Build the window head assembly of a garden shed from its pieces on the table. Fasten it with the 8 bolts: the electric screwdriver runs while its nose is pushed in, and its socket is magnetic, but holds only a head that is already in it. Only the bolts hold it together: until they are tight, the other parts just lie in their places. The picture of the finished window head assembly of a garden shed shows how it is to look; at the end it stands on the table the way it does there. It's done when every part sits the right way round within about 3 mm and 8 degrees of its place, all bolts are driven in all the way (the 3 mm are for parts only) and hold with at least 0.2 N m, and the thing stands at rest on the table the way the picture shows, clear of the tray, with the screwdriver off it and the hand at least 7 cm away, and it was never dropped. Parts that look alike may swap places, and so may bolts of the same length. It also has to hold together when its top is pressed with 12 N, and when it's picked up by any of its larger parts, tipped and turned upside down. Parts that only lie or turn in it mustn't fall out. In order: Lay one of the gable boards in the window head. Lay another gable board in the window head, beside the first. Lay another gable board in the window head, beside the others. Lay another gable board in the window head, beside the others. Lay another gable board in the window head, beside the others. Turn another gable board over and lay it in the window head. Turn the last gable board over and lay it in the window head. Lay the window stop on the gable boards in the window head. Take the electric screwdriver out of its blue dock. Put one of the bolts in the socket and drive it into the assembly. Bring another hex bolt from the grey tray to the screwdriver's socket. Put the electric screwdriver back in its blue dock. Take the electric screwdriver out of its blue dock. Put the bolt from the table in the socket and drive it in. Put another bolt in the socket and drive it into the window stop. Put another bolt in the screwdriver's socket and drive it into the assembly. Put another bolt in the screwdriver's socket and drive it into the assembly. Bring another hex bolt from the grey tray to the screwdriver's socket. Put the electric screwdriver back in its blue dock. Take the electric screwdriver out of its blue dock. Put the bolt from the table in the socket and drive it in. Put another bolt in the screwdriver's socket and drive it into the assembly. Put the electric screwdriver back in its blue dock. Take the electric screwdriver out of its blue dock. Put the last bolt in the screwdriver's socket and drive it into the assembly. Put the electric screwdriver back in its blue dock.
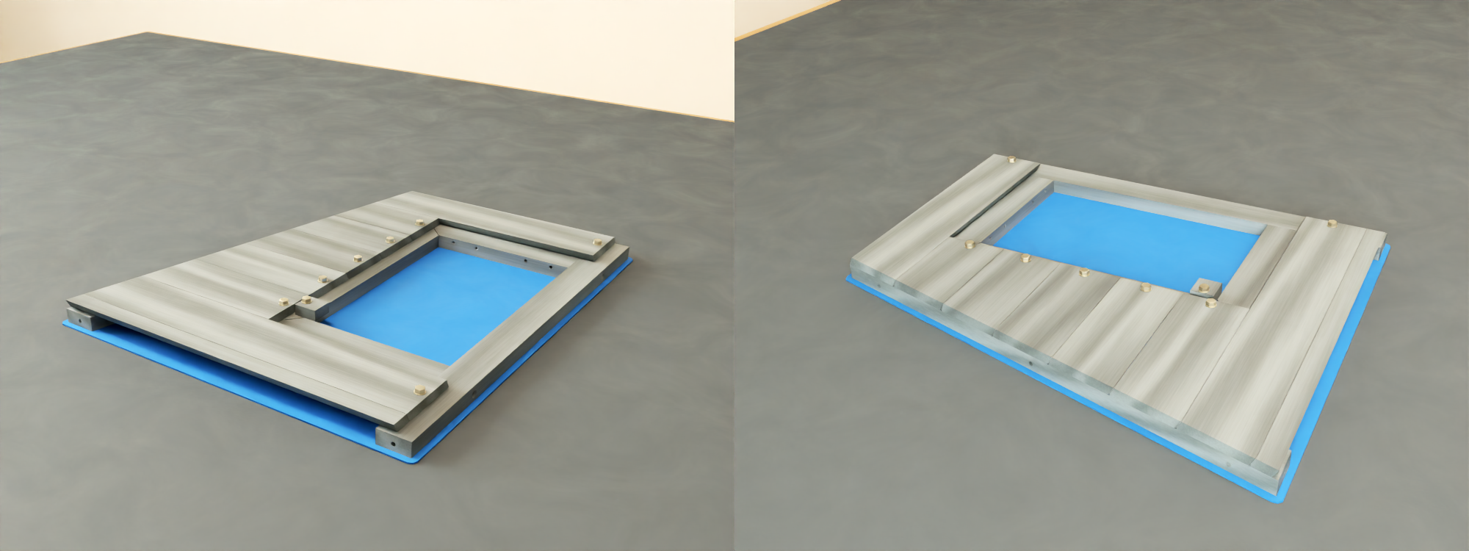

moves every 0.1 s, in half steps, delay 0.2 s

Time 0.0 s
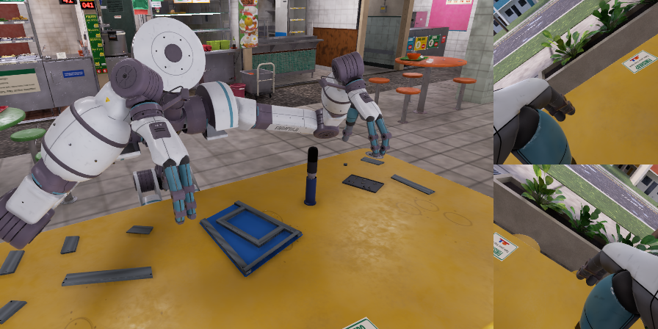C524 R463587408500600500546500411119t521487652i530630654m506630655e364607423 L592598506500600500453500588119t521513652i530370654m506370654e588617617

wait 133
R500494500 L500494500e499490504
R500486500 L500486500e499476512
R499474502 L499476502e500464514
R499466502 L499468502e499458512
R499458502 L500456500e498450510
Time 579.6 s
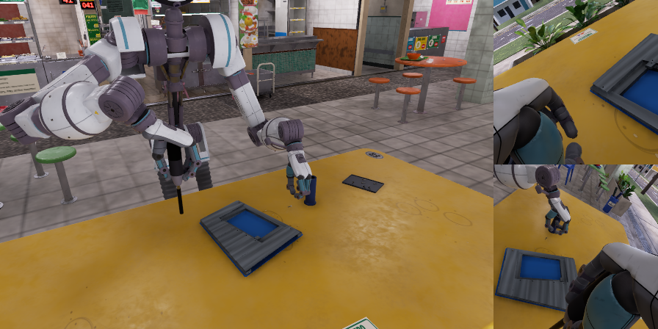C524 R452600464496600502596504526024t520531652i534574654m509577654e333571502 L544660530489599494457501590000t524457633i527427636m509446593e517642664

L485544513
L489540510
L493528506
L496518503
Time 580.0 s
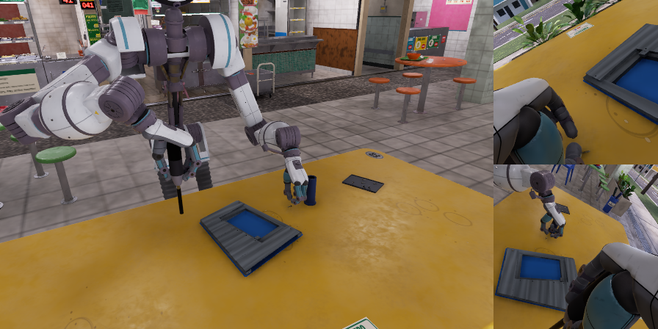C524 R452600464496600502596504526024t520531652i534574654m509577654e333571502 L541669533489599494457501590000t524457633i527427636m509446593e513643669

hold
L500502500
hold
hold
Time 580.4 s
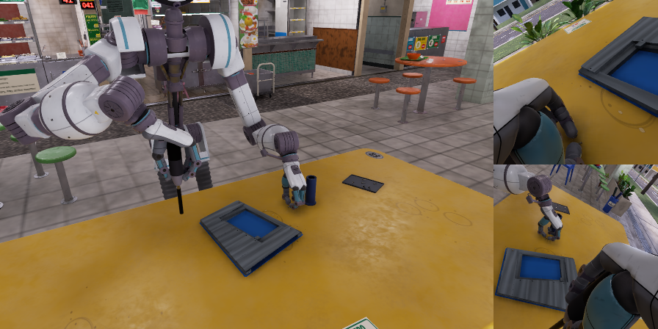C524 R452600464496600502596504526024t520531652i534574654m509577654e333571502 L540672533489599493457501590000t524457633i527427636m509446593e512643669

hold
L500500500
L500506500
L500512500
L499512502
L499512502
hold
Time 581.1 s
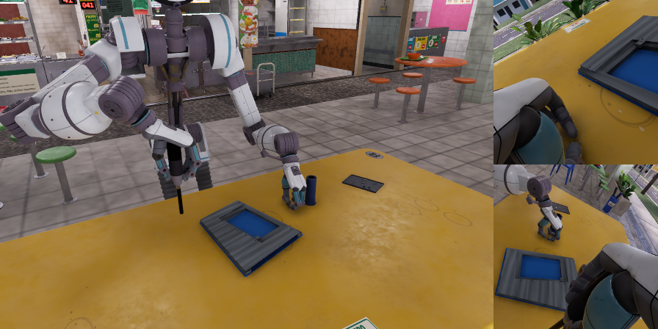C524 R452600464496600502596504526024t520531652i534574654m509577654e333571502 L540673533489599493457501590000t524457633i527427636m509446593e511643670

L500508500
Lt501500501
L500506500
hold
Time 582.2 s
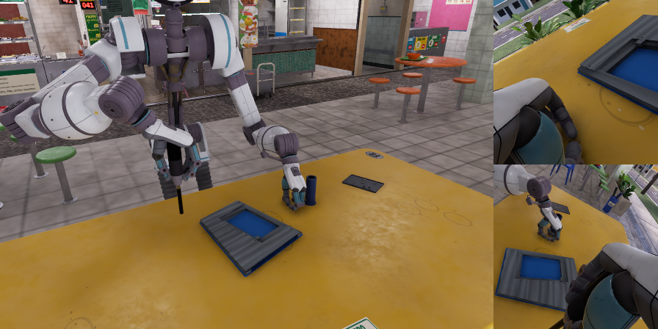C524 R452600464496600502596504526024t520531652i534574654m509577654e333571502 L540674533489599493457501590000t524454632i528430634m509446590e511643670

Rt503529492 L499504502i500502500m500500496
L500504500t500498500i500502500m500500496
Lt500497500m500500496
Li500502499m500500496
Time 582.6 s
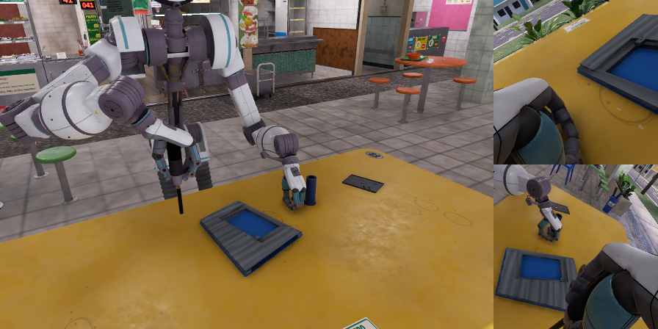C524 R452600464496600502596504526024t520531652i534574654m509577654e333571502 L540674533489599493457501590000t525451631i528433633m509446585e511643670

Li500502499m500500496
L502506501m500499497
hold
Lm500498498
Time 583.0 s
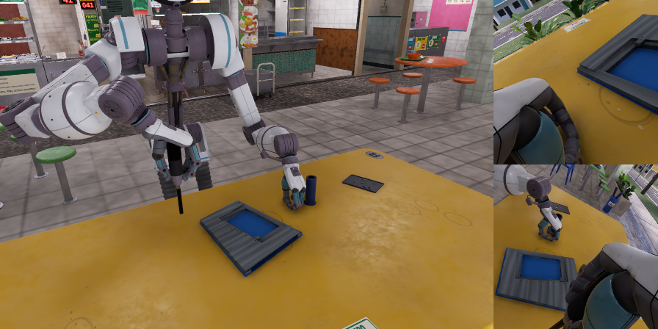C524 R452600464496600502596504526024t520531653i534574654m509577654e333571502 L540674533489599493457501590000t524451632i528434633m509446581e511643670

hold
Lt500497499
Le518492509
hold
hold
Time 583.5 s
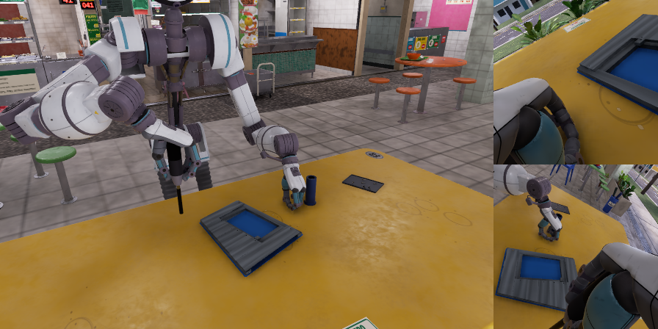C524 R452600464496600502596504526024t520531653i534574654m509577654e333571502 L540674533489599493457501590000t524451631i528433633m509444578e513642670

Li500502500
hold
hold
Lt500498500
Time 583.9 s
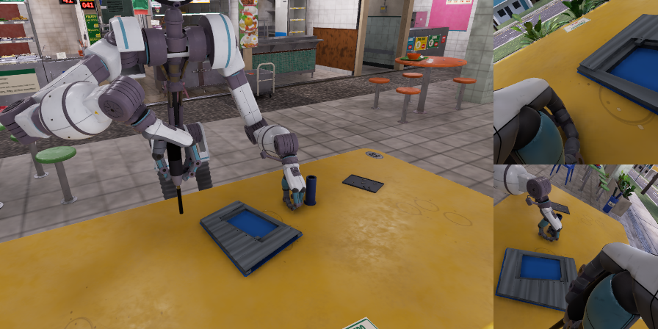C524 R452600464496600502596504526024t520531653i534574654m509577654e333571502 L540674533489599493457501590000t524451631i528434634m509444578e514642671

Lt500499500i500501500m500501502
Lm500501504
Lm500501504
Lm500500503
Lm500500502
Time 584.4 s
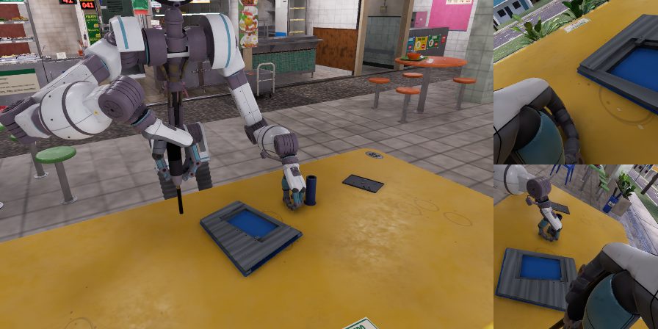C524 R452600464496600502596504526024t520531653i534574654m509577654e333571502 L540674533489599493457501590000t524451632i528434634m509445582e514642671

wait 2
L502504501
L502502501
L502494501m500500499
L502484501
L498474504495508496500t500498500
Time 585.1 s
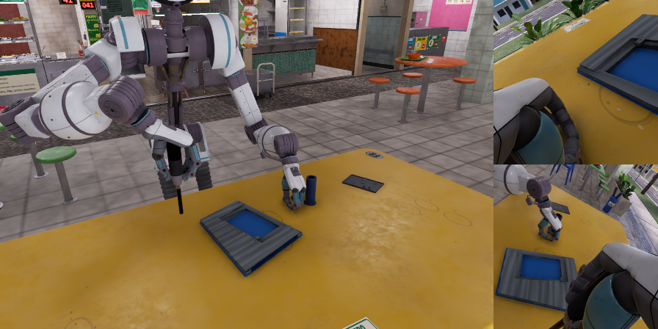C524 R452600464496600502596504526024t520531653i534574654m509577654e333571502 L540673533489599494457501590000t524451632i528434634m509445583e514642671

L495472506492518489500m500500499
R499498502 L493478510489526486500
L493486510487530485500m500500499
L491492509484530486500i500502499
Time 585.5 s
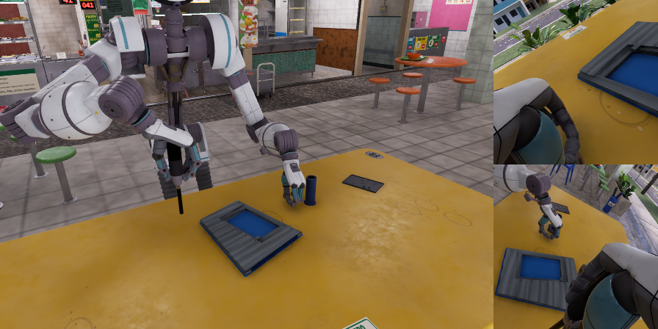C524 R452600464496600502596504526024t520531653i534574654m509577654e333571502 L540668533494599490465507593000t524450632i528433634m509445582e519639675

L490492511484530486500m500500499
L490494513486530487500
L491494514486530487500
L491494515486530487500
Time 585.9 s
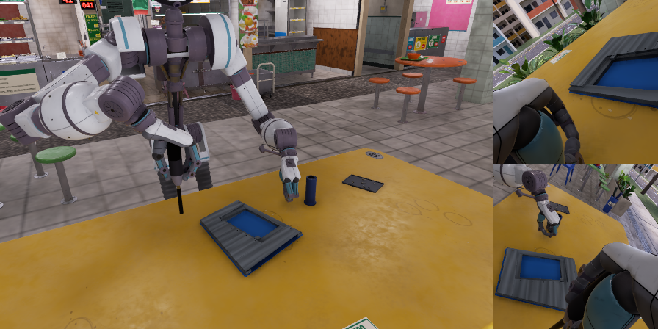C524 R452600464496600502596504526024t520531653i534574654m509577654e333571502 L538666535502598481489519597000t524450632i528433634m509445581e527632685

L491494515484530486500
L491494515484530486500
L491498515486532487500
L491498515487532485500
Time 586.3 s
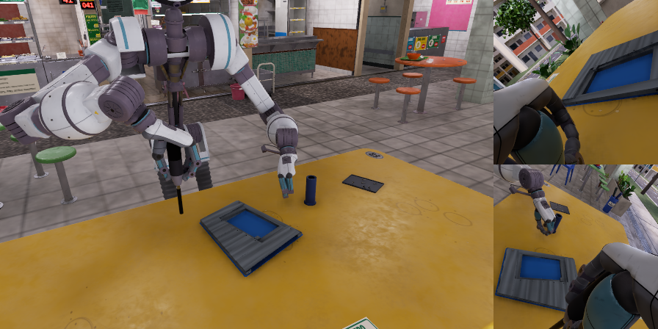C524 R452600464496600502596504526024t520531653i534574654m509577654e333571502 L536664538508595469514529595000t524450632i528433634m509445581e538622693

L490498517487530485500
L490496517486530487500
L490496517486532487500
L490498517484532486500
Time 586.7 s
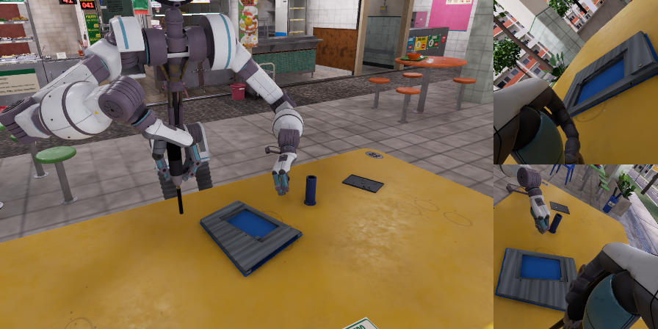C524 R452600464496600502596504526024t520531653i534574654m509577654e333571502 L534664541511590458538535585000t524450632i528434634m509445581e553607697

Rt504529491 L488500516486532487500
L490500513489524490500
L493500506494516495500i500502500
L491500505496510498500e542446467
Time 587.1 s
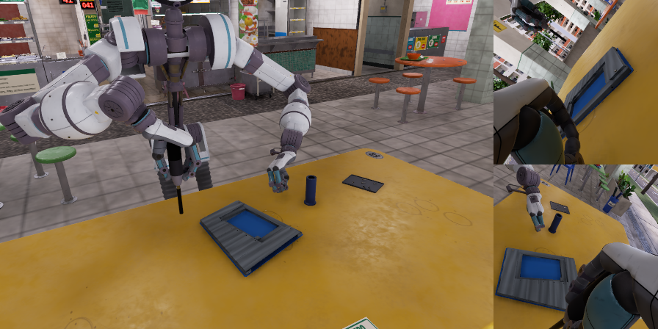C524 R452600464495600502596504526024t521531652i534574654m509577654e333571502 L531663543509584447561538570000t524450632i528434634m509445581e572586692

L500496504498506499500t500498499
L501500507499506497500
L499498502498506495500t500497499e528456469
L492502498497506496500e526462464
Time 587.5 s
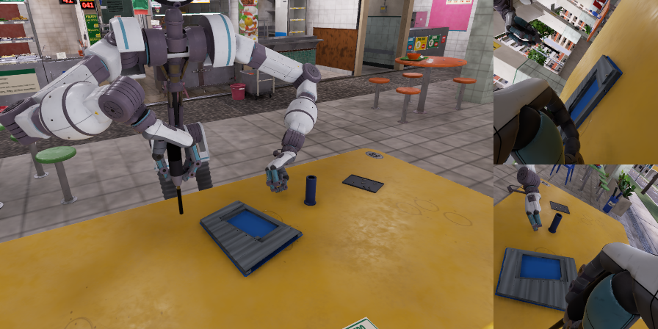C524 R452600464495600502596504526024t521531652i534574654m509577654e333571501 L531663545508582444566538565000t524450632i528434635m509445581e579575686

L496500500497506496500
L498500508499508497500i501503499
Rt503529491 L499496511495510496500
L498498514493516492500
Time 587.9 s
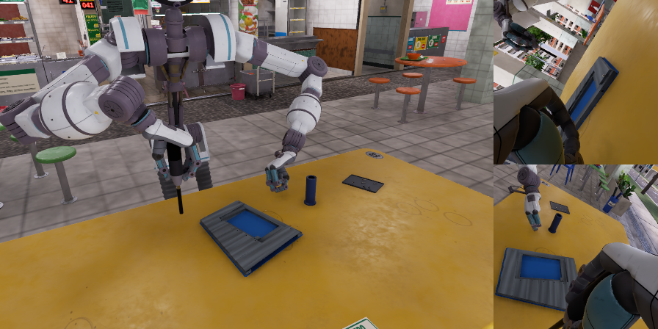C524 R452601464495600502596504526024t521531652i534574654m509577654e333571501 L530663545508581442570537561000t524450633i528434635m509445581e584567679

L492502516491522491500t501497499i500503498
L493500514490526489500
L491500515489530486500
L490500517487532485500
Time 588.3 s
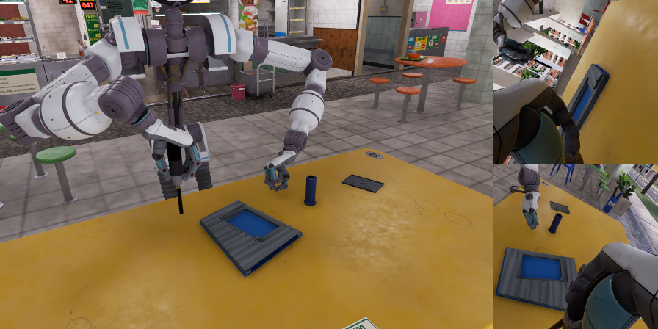C524 R452600464495600502596504526024t521531652i534574654m509577654e333571501 L530662548505577436579536549000t524450633i528434635m509445581e588559674

L490502517487532485500
L492502516487530485500
L493502514487530485500
L493502514487530485500
